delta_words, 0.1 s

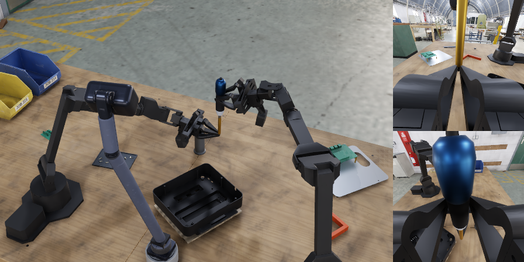R 60 930 1321, -89 32 33, 35 0 94, 29. L 51 1087 1325, 91 17 -37, -38 2 -92, 3. Camera 1282, -1 63 78, 100 2 0

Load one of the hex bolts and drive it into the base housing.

R down 1 tipaway 0 close 4 L up 1 tipaway 0 open 13
